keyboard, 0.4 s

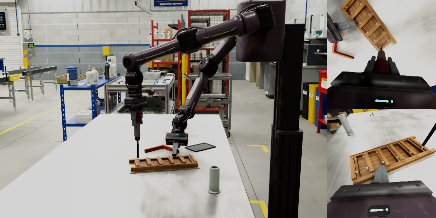R 48 535 1637, -16 51 -84, -98 -1 18, 0. L -126 363 1574, 4 100 -4, -57 -1 -82, 34. Base. Camera 1336, 0 19 98, 100 1 0

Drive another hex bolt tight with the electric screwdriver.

L> f2 w2 x34
